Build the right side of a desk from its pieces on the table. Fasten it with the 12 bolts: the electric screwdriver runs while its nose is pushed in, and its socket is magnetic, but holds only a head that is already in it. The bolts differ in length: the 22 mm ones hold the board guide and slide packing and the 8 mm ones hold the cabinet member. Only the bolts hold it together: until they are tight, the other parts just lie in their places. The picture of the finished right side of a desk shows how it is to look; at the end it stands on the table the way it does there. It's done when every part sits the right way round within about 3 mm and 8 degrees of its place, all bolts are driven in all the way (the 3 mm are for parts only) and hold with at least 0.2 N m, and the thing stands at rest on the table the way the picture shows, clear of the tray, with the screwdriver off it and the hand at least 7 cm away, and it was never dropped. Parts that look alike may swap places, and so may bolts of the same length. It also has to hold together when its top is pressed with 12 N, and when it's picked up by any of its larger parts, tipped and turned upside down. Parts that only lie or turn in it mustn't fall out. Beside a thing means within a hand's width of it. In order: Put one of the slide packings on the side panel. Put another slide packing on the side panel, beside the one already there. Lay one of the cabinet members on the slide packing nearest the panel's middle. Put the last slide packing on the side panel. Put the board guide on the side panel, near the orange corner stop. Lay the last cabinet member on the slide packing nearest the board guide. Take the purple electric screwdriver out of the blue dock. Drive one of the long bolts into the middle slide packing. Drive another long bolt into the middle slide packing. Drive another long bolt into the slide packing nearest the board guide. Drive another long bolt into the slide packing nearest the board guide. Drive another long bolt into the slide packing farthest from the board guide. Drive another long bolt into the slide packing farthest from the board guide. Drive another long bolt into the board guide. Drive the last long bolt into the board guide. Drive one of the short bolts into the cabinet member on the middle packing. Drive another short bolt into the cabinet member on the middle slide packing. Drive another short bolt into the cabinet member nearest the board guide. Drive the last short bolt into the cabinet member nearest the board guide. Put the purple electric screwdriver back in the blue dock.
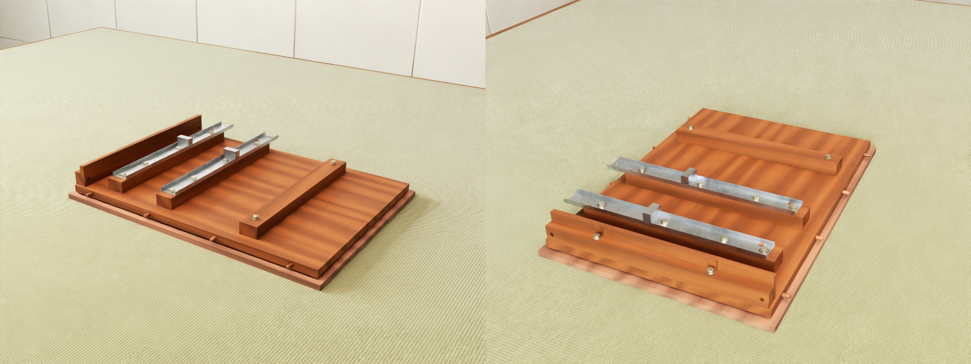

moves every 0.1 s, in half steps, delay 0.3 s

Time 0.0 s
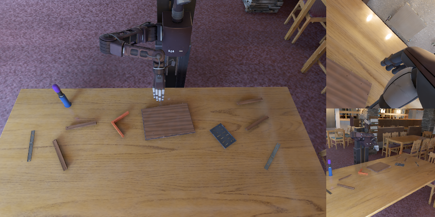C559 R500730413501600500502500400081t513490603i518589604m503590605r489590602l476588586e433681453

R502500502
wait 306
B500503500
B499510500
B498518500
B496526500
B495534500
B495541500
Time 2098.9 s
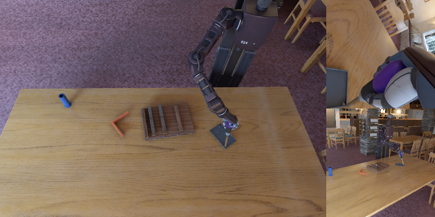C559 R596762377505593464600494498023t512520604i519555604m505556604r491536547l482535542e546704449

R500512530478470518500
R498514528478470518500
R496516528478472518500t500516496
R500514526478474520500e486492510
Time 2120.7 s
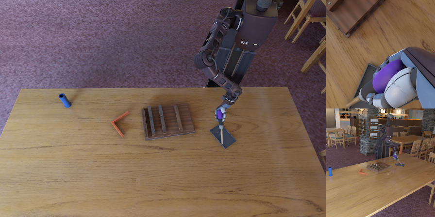C559 R590774394497552415457577548023t512520604i519555604m506556604r491536547l482535542e556694440

hold
hold
hold
hold
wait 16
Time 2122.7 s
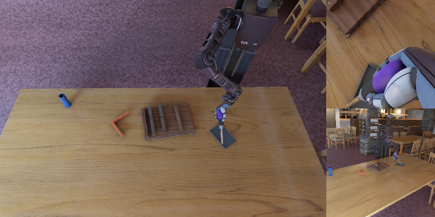C559 R590774394497552415457577548023t512520604i519555604m506556604r491536547l482535542e556694440

hold
hold
hold
hold
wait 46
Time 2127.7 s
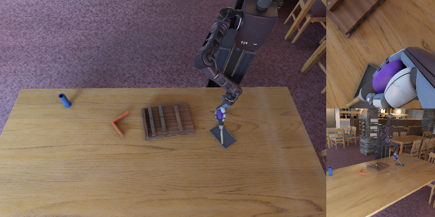C559 R590774394497552415457577548023t512520604i519555604m506556604r491536547l482535542e556694440

hold
hold
hold
hold
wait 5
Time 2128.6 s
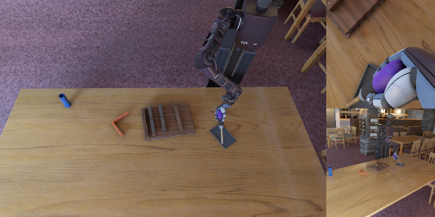C559 R590774394497552415457577548023t512520604i519555604m506556604r491536547l482535542e556694440

hold
hold
hold
hold
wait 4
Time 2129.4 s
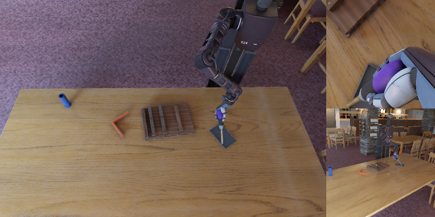C559 R590774394497552415457577548023t512520604i519555604m506556604r491536547l482535542e556694440

hold
hold
hold
hold
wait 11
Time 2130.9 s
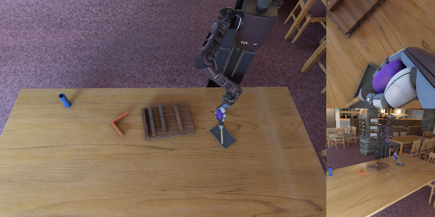C559 R590774394497552415457577548023t512520604i519555604m506556604r491536547l482535542e556694440

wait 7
R500496500500500498500
R502496502500502496500
R502494500502506492500
R504492502504512486500
R504486500506516480500
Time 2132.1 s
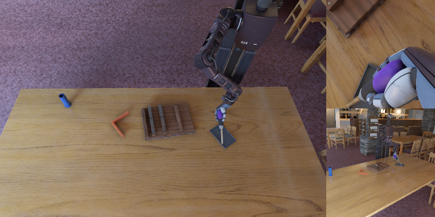C559 R590774394498552415458577548023t513520604i519555604m506556604r491536547l482535542e555694440

R502484498508518474500
R500482496510520472500
R500482496510522470500
R504482498510524470500
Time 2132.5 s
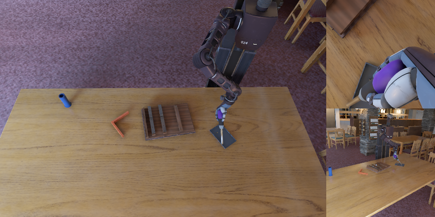C559 R590773394496555417470579553023t513520604i519555604m506556604r491536547l482535542e552693442

R502484498510524470500t502515497
R504484498510524472500
R504482496510526472500
R504482496510526472500t501515496
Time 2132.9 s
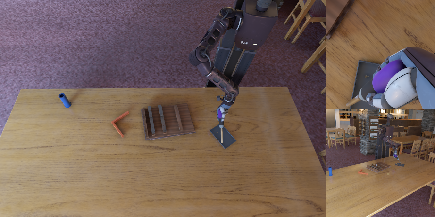C559 R590770393496561421495579562023t513520604i519555604m506556604r491536547l482535542e547692445

R502484498510526472500
R502486500508524474500
R502484498508524474500
R504482496510526474500t501514496
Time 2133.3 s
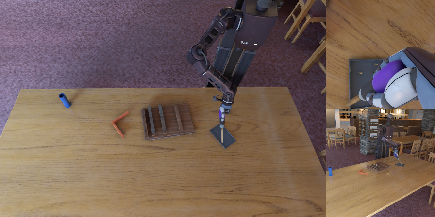C559 R590767393495568427521572565023t513521605i520555604m506557604r491536547l482535542e544692447

R504484496510528472500
R502484496510528472500
R502482496510528474500
R502482496510528474500
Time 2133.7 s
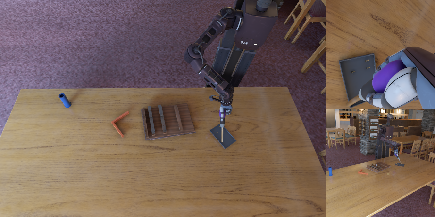C559 R590765392495573432545562564023t513520605i520555604m506556604r491536547l482535542e541693450

R502484496510528474500
R502486498508528476500
R502486498508528476500
R504484498508528478500e490500510
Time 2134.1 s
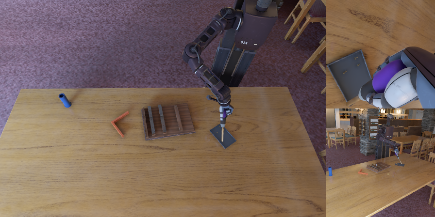C559 R591762391497578438567548557023t513520605i520555604m506556604r491536547l482535542e539695452

R504482494510528478500
R502482494510530476500
R504484496510532476500
R502486498508532476500
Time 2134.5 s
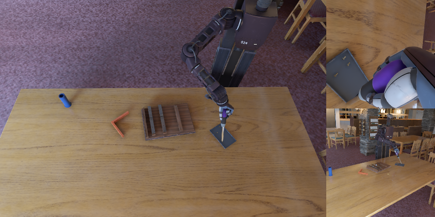C559 R591760390498582443583532545023t513520605i520555604m506556604r491536547l482535542e537695455

R504486498508530478500
R502484496510530478500t500515496
R504480492512530480500
R506478490514530482500
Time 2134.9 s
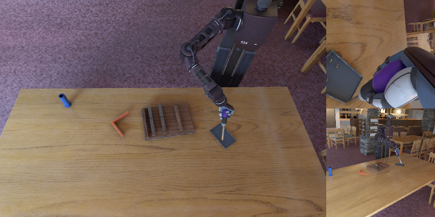C559 R591757389501586449595515527023t513520605i520555604m506556604r491536547l482535542e535697457

R506478486516530484500
R506476484518532484500e502486492
R504474482520534484500
R504474482520534484500
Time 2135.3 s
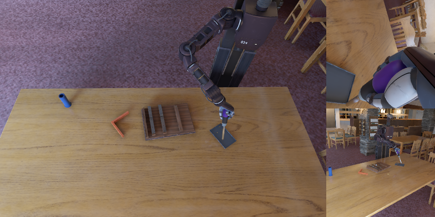C559 R591754387503590456600501508023t513520605i520555604m506556604r491536547l482535542e535697458

R504476484518534486500
R502478482518534486500
R504478482518534488500
R506480482518534490500
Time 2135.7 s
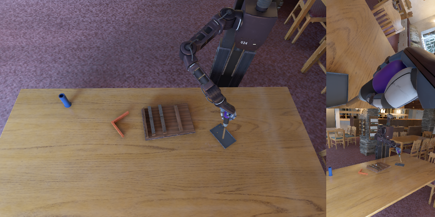C559 R592750384505595468598490485023t512520605i519555604m506556604r491536547l482535542e536695456

R504480482518534490500e508474486
R504480480518534492500t501515496
R502480480518534492500
R506482482518536494500
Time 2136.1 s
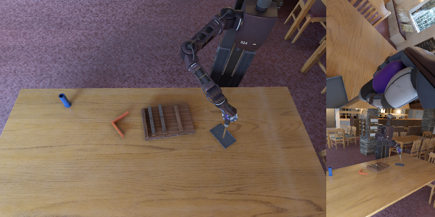C559 R592746380506598479591486461023t512520605i519555604m506556604r491536547l482535542e537691454

R504482482518536494500
R504480480518538496500
R504482480518538498500
R504484482516536498500e522462480
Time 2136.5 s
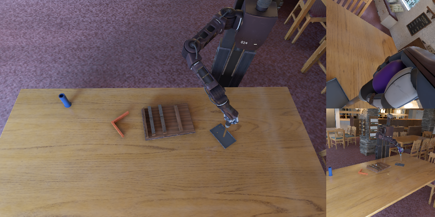C559 R593743376508599490578487439023t512520605i519555604m506556604r491536547l482535542e539686450

R500486484516536500500
R488486488514534500500t502515496
R470492496512534500500
R444492505508532500500
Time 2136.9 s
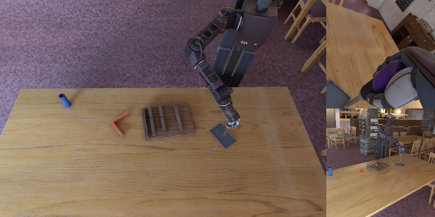C559 R593740372509600499560494421023t512520605i519555604m506556604r491536547l482535542e543679447

R420496517504532500500
R404496523502530500500e455484545
R396498530500530500500
R394500530500530500500
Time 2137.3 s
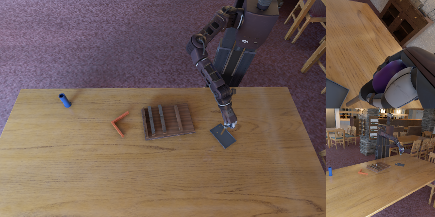C559 R583740372510599505539500408023t512520605i519555604m506556604r491536547l482535542e540676449

R396498530500530502500
R396498530500528502500e465496549
R402498527500526502500
R400498527500528500500
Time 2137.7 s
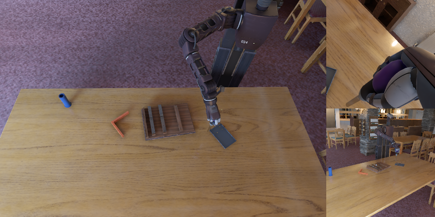C559 R564740377511599503521500402023t512520605i519555604m506556604r491536547l482535542e531674460

R396496528500528500500
R394498528500528500500e477502538
R396498530500530502500
R396498528500530502500
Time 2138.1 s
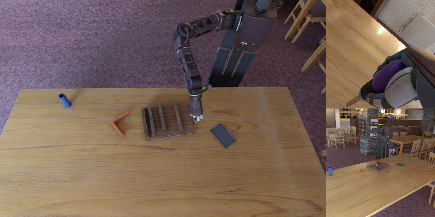C559 R544740382512599501503500400023t512520605i519555604m506556604r491536547l482535542e525675469

R394502530500530500500
R396504526500528500500
R414512523500524502500
R434522519500518502500e498512502
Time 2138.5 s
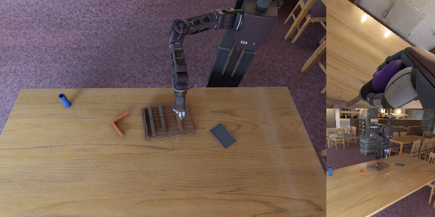C559 R520741388512599498480501402023t512520605i519555604m506556604r491536547l482535542e521676476

R454532515500514502500
R472536510
R486534504500504500500
R496522502
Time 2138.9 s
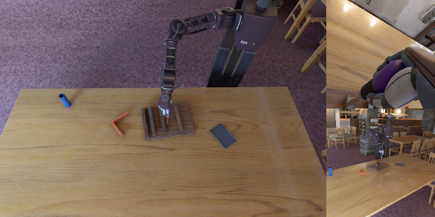C559 R506744391511599497468501405023t512520605i519555604m506556604r491536547l482535542e521678477

R502510502
hold
R504496502
hold
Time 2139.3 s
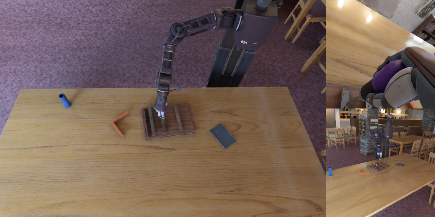C559 R503751392511599497465501406023t512520605i519555604m506556604r491536547l482535542e521682476

hold
hold
hold
hold
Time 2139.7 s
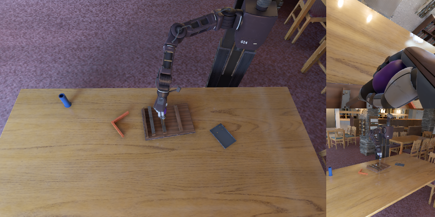C559 R503751392511599497466501406023t512520605i519555604m506556604r491536547l482535542e521682476

hold
hold
hold
hold
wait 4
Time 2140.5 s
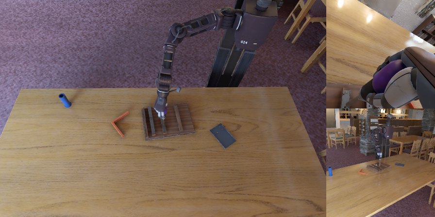C559 R503751391511599497466501406023t512520605i519555604m506556604r491536547l482535542e521682476

hold
hold
hold
hold
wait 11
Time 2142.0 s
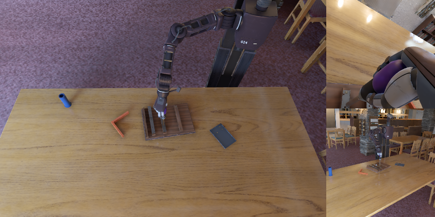C559 R503751391511599497466501406023t512520605i519555604m506556604r491536547l482535542e521682476

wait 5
Rm499494498
hold
hold
hold
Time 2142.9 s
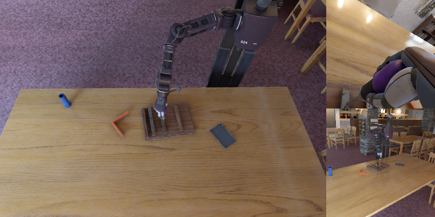C559 R503751391511599497466501406023t512520605i519555604m506556604r491536547l482535542e521682476

hold
hold
hold
hold
hold
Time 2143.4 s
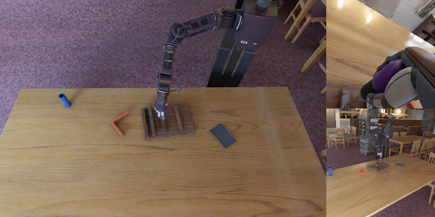C559 R503751391511599497466501406023t512520605i519555604m505556604r491536547l482535542e521682476

hold
hold
Rt501515496
hold
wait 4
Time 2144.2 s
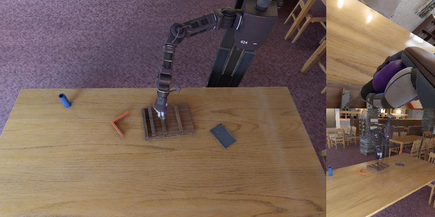C559 R503751391511599497466501406023t512520605i519555604m505556604r491536547l482535542e521682476

hold
hold
hold
hold
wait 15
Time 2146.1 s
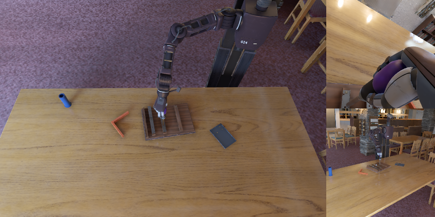C559 R503751391511599497466501406023t512520605i519555604m505556604r491536547l482535542e521682476

hold
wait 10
R504496504
hold
R506496506
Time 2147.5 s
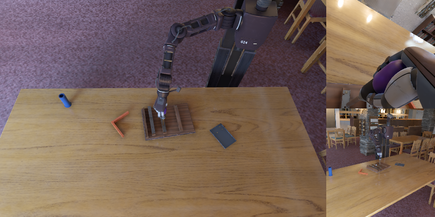C559 R503751391511599497466501406023t512520605i519555604m505556604r491536547l482535542e521682476

R508498508
R506498508
R504500506t501515496
R502500504
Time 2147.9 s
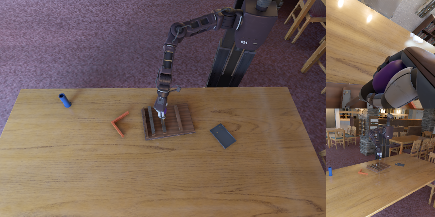C559 R503751392511599497466501406023t512520605i519555604m505556604r491536547l482535542e521681477

R502502502
R502502500
Rm501494498
R502500502
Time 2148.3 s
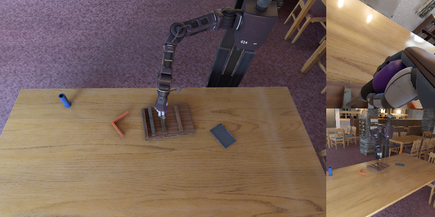C559 R503752393511599497465501406023t512520604i519555604m505556604r491536547l482535542e521682477

R502500502
R502502502
hold
R504502502
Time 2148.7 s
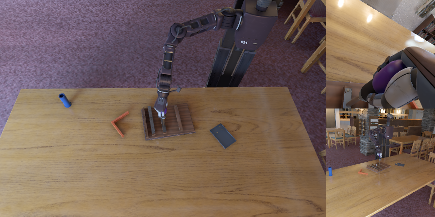C559 R503753393511599497466501406023t512520604i519555604m506556604r491536547l482535542e521682476

hold
R504502502
Rt502515496
R504496502
